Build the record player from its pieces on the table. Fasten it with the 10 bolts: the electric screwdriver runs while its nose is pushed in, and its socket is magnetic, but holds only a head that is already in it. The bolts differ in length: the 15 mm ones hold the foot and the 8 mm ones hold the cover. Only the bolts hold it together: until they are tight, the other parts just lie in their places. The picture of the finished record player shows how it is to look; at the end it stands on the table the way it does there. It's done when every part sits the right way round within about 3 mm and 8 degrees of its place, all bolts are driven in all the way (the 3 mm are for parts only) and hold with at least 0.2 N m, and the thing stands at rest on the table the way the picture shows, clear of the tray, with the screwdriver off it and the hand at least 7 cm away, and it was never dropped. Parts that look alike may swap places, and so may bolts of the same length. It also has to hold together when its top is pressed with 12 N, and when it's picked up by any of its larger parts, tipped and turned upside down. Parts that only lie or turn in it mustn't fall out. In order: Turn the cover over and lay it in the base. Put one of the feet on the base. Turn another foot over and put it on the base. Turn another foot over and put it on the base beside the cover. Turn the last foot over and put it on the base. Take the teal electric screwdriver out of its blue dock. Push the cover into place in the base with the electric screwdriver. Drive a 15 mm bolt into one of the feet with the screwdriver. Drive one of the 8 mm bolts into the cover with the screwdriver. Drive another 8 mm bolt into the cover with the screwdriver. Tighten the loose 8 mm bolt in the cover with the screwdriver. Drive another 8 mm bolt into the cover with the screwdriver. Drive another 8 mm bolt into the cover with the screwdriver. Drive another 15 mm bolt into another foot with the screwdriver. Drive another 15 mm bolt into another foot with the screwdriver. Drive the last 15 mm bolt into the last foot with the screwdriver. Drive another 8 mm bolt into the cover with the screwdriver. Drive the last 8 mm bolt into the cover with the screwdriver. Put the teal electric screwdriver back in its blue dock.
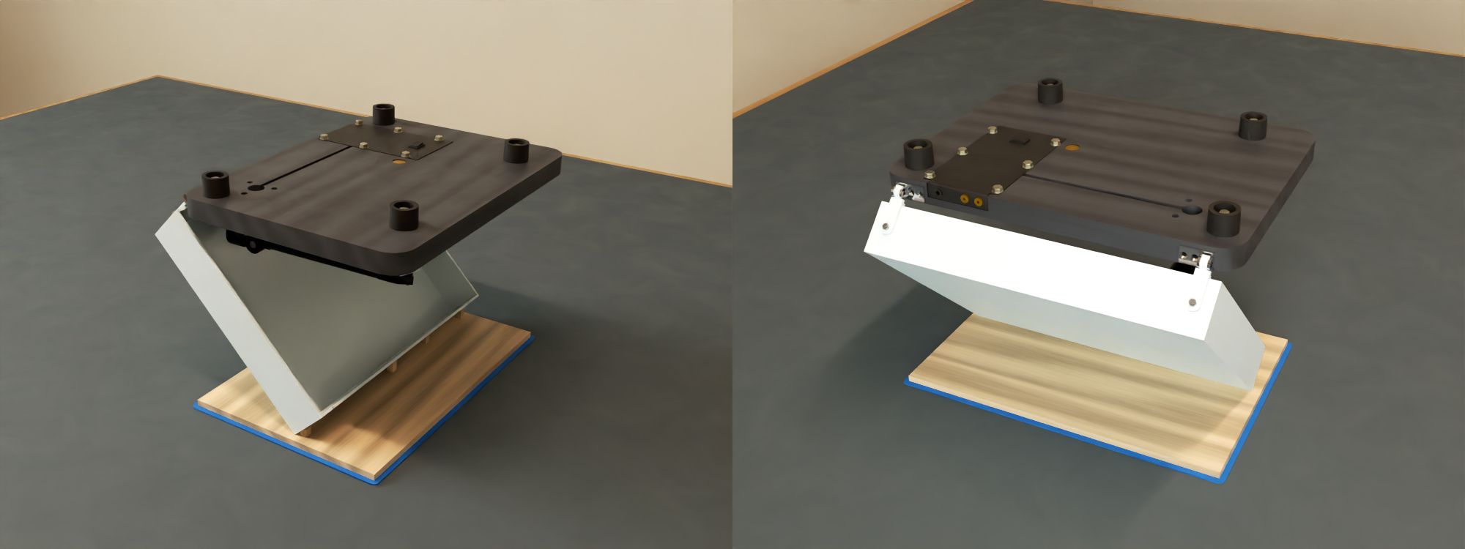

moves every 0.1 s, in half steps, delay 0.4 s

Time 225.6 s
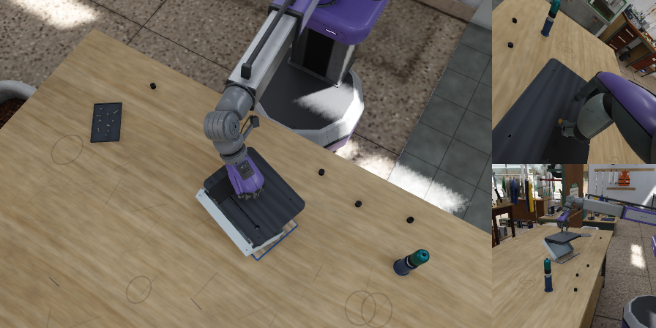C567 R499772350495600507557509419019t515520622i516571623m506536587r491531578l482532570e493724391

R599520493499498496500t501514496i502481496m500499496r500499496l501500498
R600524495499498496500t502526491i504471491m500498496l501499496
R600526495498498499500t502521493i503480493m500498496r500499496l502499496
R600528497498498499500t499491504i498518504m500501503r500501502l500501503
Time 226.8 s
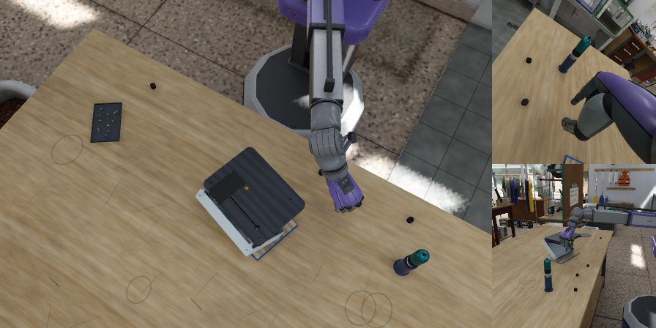C567 R563786345498600504561504421013t515525622i515570623m506536587r491532578l482532570e545738388

R598542497
R598544497497498497500
R595544498497498497500
R592544497
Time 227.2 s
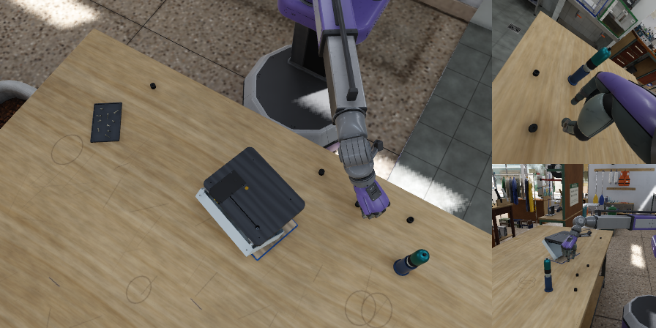C567 R582795343498600503561504421014t515525622i515570623m506536587r492532578l482532570e562746387

R581542500
R564540500498498499500
R544534501
R527528501
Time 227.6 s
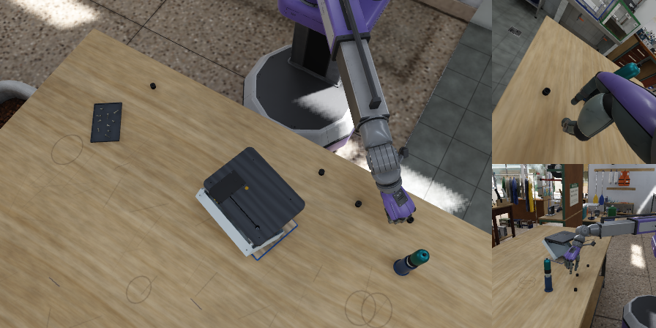C567 R602805342499600502562502422014t515525622i515570623m506536587r492532578l482532570e578754386

R515520502
R505514503
hold
hold
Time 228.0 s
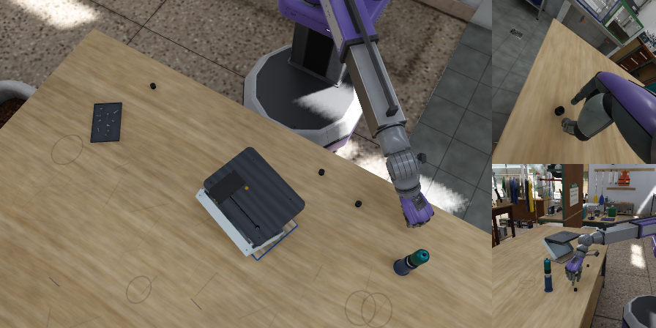C567 R615813342500600501563501422014t515525622i515570623m506536587r492532578l482532570e589762386

hold
hold
hold
hold
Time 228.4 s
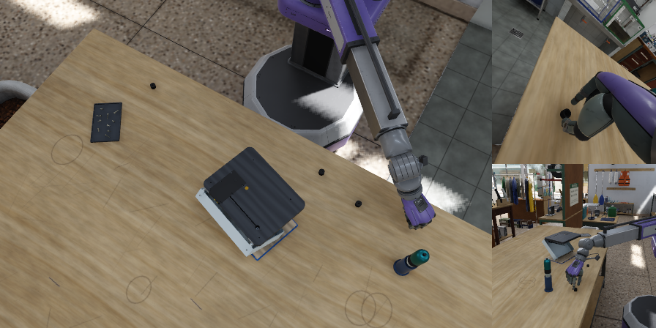C567 R617817342500600500563500422014t515525622i515570623m506536587r492532578l482532570e591765386

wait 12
R500502500
R498508500
R498514500
R496516501
R496514501
R498508500
hold
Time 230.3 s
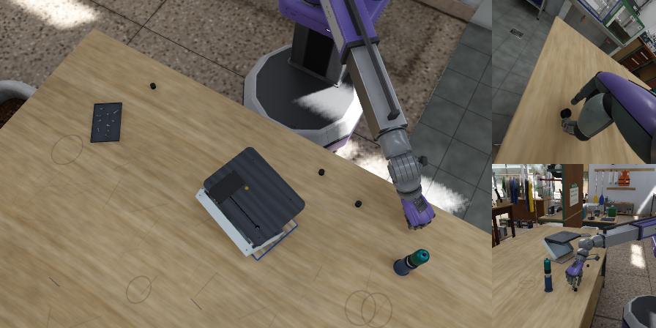C567 R617818342500600500563500422014t515525622i515570623m506536587r492532578l482532570e591766386

R500500502
Rt500503500i500495499
Rt500506500i501492499
Rt500509500i501495499
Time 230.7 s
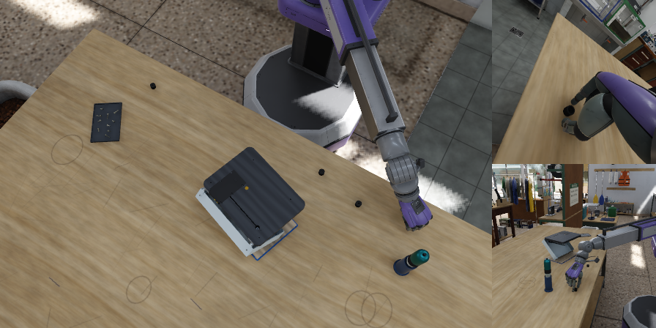C567 R617821341500600500563500422014t515525622i515570623m506536587r492532578l482532570e591768385

Rt500504500i501496500
Rt500504500i501496500
Rt500500499i500499500
Rt500505498i499502500m500499498r500499498l501500499
